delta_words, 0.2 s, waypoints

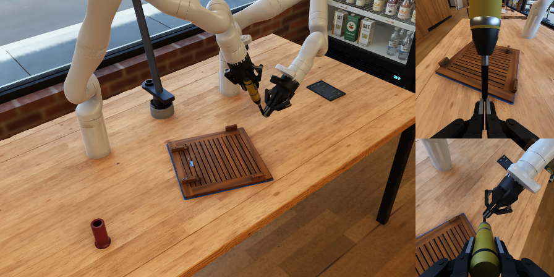R 115 744 1277, 34 90 27, 92 -26 -29, 33. L 193 898 1339, -62 63 -47, -61 -2 79, 2. Camera 1770, -2 61 80, 100 4 0

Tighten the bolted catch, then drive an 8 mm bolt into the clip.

R up 1 tipaway 0 close 10 L right 0 close 2
